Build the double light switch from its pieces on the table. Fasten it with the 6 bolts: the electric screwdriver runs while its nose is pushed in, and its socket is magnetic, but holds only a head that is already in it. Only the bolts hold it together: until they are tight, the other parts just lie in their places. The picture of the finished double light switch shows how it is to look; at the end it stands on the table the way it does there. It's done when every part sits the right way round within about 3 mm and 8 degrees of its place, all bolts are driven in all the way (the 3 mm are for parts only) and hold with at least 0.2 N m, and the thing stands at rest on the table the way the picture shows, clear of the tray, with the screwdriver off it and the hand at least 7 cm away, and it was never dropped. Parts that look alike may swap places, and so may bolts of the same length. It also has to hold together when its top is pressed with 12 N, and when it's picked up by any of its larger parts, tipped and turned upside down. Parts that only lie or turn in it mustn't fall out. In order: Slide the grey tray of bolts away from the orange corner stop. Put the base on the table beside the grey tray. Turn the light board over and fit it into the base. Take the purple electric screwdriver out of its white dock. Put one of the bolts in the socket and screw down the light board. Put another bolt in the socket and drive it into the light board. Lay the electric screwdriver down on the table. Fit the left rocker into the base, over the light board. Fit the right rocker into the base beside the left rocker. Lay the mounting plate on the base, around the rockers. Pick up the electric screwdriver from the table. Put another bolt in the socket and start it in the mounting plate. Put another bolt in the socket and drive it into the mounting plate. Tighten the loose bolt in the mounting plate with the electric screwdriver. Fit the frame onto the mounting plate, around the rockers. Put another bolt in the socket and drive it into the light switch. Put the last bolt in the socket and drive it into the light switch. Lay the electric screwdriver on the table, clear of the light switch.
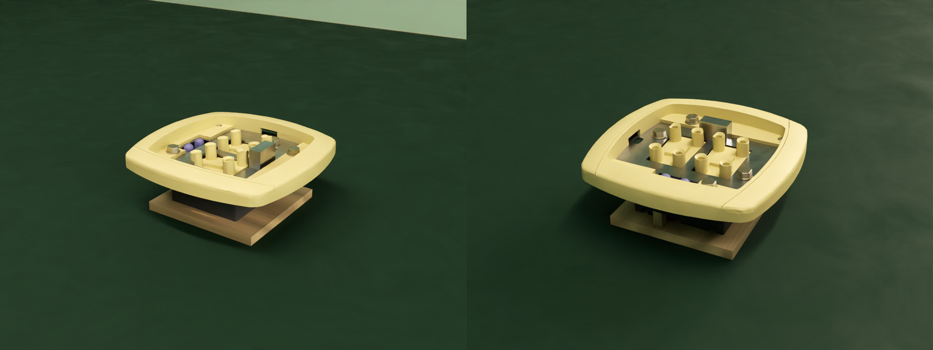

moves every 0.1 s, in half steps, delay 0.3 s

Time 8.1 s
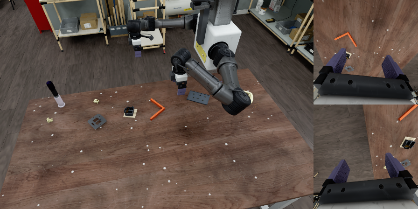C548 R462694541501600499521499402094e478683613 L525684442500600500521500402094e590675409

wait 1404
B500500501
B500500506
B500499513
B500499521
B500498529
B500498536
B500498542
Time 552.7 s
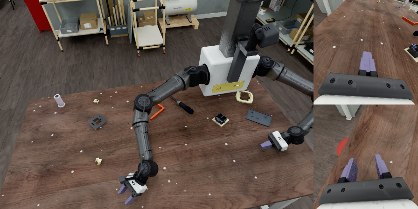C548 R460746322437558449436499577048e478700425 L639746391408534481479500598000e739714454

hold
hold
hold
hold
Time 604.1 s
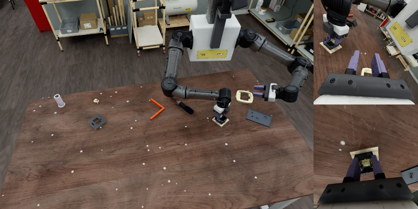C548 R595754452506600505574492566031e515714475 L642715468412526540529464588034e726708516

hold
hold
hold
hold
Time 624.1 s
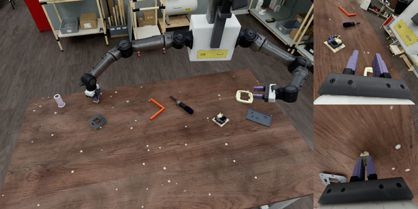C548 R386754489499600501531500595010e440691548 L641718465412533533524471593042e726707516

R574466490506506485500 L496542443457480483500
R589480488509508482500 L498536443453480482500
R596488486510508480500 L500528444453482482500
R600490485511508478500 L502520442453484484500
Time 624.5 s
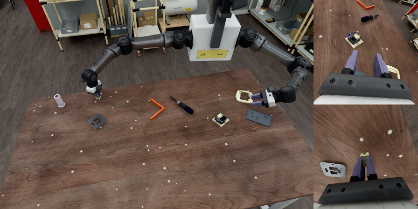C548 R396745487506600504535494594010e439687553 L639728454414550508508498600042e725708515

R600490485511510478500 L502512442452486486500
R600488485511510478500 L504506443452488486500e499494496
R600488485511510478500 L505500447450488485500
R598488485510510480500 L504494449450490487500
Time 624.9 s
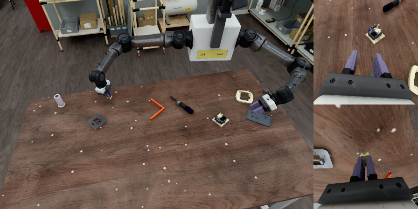C548 R417742484521597511539482590010e439686555 L639733441421558479498532595042e725708514

R598486487510508480500 L503486453450492487500
R598486487511508478500 L502480457450494487500
R598486485511510478500 L500476463450496487500
R598486485509510478500 L501472467449496489500
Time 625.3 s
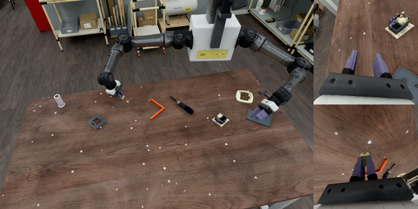C548 R438739481536592516542469586010e439686554 L640732429429552452497565576042e724708513

R600486487509510478500 L500468471449498489500
R600486487510510480500 L497466476450500487500
R600486485510508480500 L492464483451500488500
R598484485511508478500 L491462487451502490500
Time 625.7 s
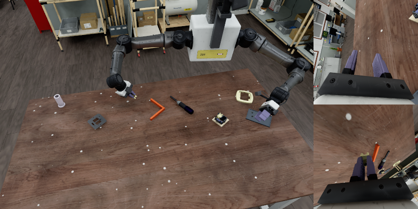C548 R460736478551584519542457580010e440687552 L640726421434536434503589546042e724709513

R598484485511510478500 L488460492450504487500
R598484485511510478500 L485460500450506487500
R599486483508510479500e506510471 L482460505450506487500
R597484482508510479500 L483462510450506485500
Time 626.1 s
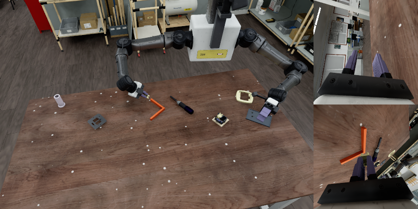C548 R481733475563574521540445574010e440690547 L638718418435515425512599509042e722716513

R597482482511510478500 L481464515452508486500
R596484484511510478500 L477468520452510486500
R596484484510510480500 L476468526452512486500
R596484484510510480500e514518460 L473472530453512484500
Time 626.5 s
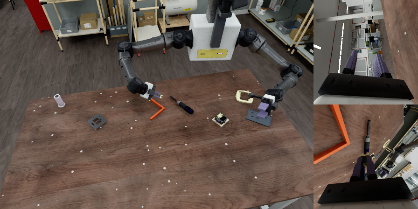C548 R502730472575562521536434567010e442694540 L634709420432494427522593472042e719721514

R596482484508510479500 L472478533453512482500
R594480484508510479500 L473482536453514482500
R596482484510510480500 L474486540453514482500
R596486484510510480500 L473492542456514481500
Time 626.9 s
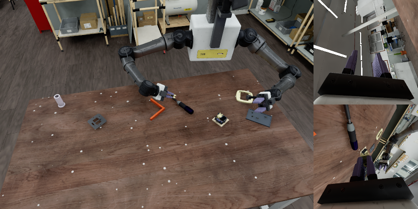C548 R523726469585549520530425559010e445698532 L628702426424478439528574439042e718723514

R596484484510510480500e529526452 L471498544456516479500
R595484482508510479500 L473504544456516479500e501494496
R595484482508510479500 L473512544457516477500
R594484484510510480500 L474518547457516475500
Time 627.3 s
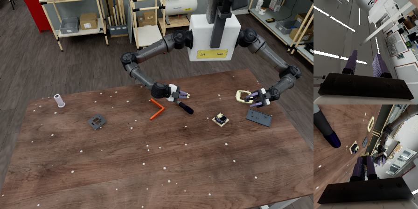C548 R544723466592534517522417551010e451704522 L622700435414472457529544415042e719722513

R594482484510510480500e542528450 L476520545457516475500
R594484484510510480500 L476528545460516474500
R595484482508510479500 L477532543460518472500
R590486483508510481500e560550457 L480536540462518472500
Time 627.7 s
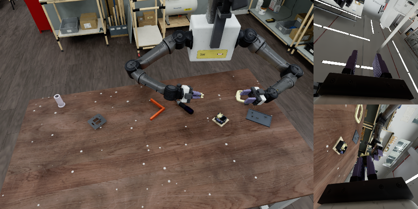C548 R565719462597519512512411544010e459711511 L616703445406477476523508403042e719720512

R582488482509508484500 L486538533466514473500
R571488485508508486500 L490534528471512477500
R549492489505506489500 L492524519480508484500
R527496493502504492500 L495514509488506490500
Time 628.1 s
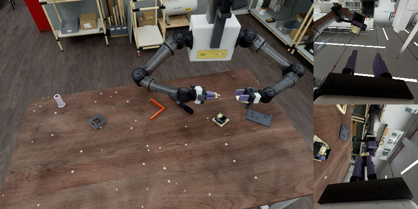C548 R584716459600505507502407537010e471720501 L612710454401493492509477403042e720715511

R511498497 L497506503
L499502502
hold
L500500500
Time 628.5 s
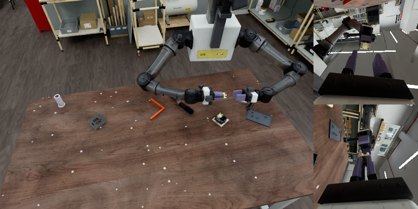C548 R592715457600499504498406535010e477724498 L610714456400501498502466406042e720713510

hold
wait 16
L490500499
L475500499
L459500498
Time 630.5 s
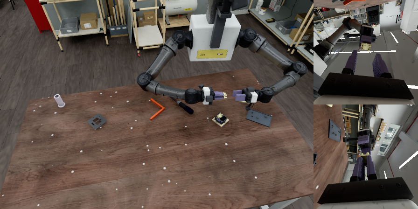C548 R592715457600499504498406535010e477724498 L610714456400501498502466406042e720713510

L449500498501502498500
L452502499
L465500498
L479500500
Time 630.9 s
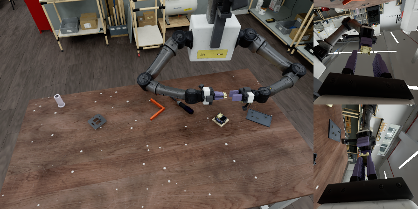C548 R592715457600499504498406535010e477724498 L602714456400501498501467406042e715713505

L487500500
L494500500
hold
L500500500500500500460
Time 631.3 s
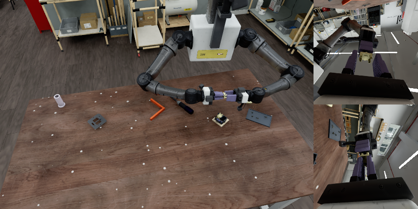C548 R592715457600499504498406535010e477724498 L597714456400501499501467406042e712714501

L500500500500500500460
L500500500500500500460
hold
L500500500500500500462
hold
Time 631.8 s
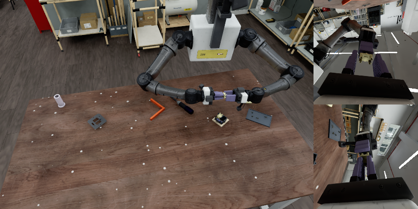C548 R592715457600499504498406535010e477724498 L596714456400501499501467406038e712714501

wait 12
R500500500500500500514
R500500500500500500510
hold
hold
hold
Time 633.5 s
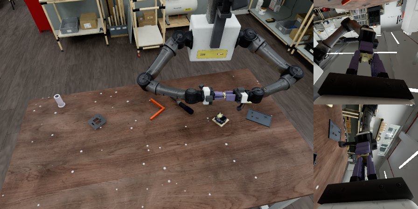C548 R592715457600499504498406535010e477724498 L596714456400501498501467406031e712714501

hold
R487500500
R448498499e472508533
R423498498
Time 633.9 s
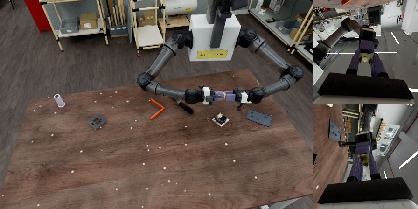C548 R592715457600499504498406535020e477724498 L596714456400501499501467406031e712714501

R448500501 L498500501
hold
R504500499
hold
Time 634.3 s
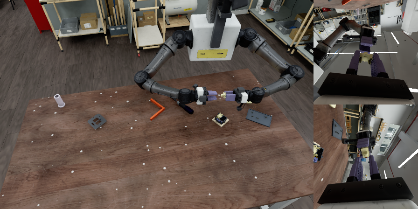C548 R580715457600499503498406535020e471725505 L596714456400501499501467406031e712713501

hold
hold
hold
hold
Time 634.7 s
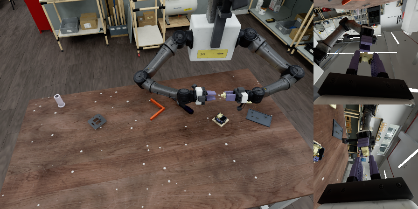C548 R581715457600499504498406535020e471725505 L597714456400501499501467406031e712713501

hold
hold
hold
hold
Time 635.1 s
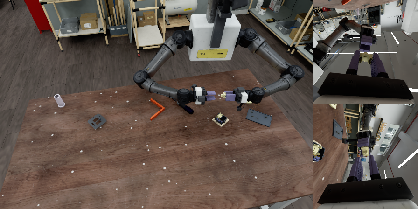C548 R581715457600499504498406535020e471725505 L597714456400501499501467406031e712713501

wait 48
R498500501 L500502500
R488500505 L501504498498502493500
R474500509 L499510498496504484500
R461500512 L499520496494508471500
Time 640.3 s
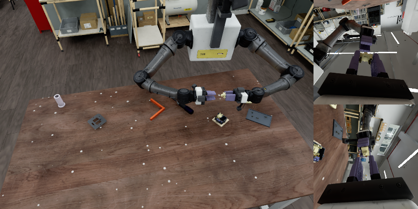C548 R580715457600499504498406535020e471725505 L597714456400501499501467406031e712713501

R452500515e470506537 L500528492493512460500
R449500518 L501532488489514451500
R449500518e471504542 L501536488489516445500
R449500516e475508543 L504536487488516442500
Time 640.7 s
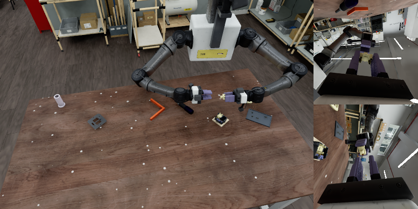C548 R573714460600499504498406535020e466725511 L596718455402521504489464408031e711702497

R454500516 L506536487488516442500
R463500514e482502532 L506536487488516442500
R474500509 L506536485488516442500
R489500503 L509534484488516442500
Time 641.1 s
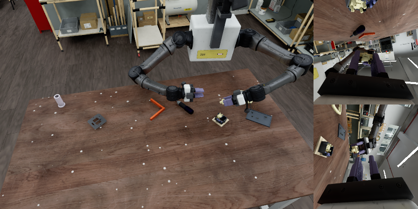C548 R561714464600499504498406535020e460726520 L597727452424564511460467415031e702680489

L511532484487516444500
R500500500 L510532486487516444500
L508532488487516444500
L506532487487514444500
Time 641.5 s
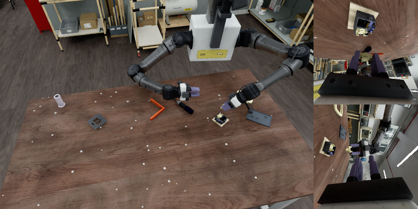C548 R558714465600499504498406535020e458726523 L598734449454588512440479422031e686663483

L508530488489514451500
L507528490492512462500e439502486
L504524493493508473500e466520488
L501520496496504486500
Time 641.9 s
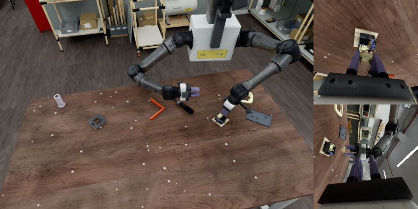C548 R558714465600499504498406535020e458726523 L600741446493600506428499431031e666654479

L500514500
L500506500500500500500
hold
hold
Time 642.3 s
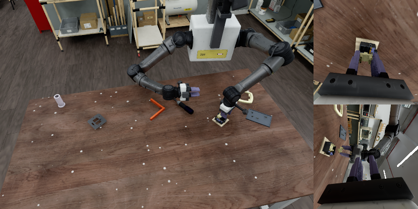C548 R558714465600499504498406535020e458726523 L600746445506600503426506434031e661657478

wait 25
L500502500
L499508502
L499518502502498499500
L499526502
